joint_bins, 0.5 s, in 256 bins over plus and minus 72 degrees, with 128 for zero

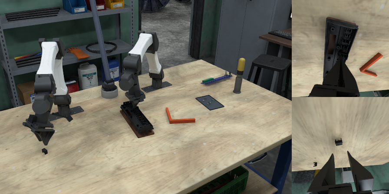R joints -29 2 116 42 109 43, 334 -482 64, 12 -45 -89, 96 27 0, 40. L joints 52 32 74 73 99 43, 295 -6 71, 13 8 -99, 15 98 10, 0. Camera 1456 -687 853, -74 48 -48, 54 84 0

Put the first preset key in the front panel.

128 128 128 128 128 128 136 128 128 131 124 128 128 0
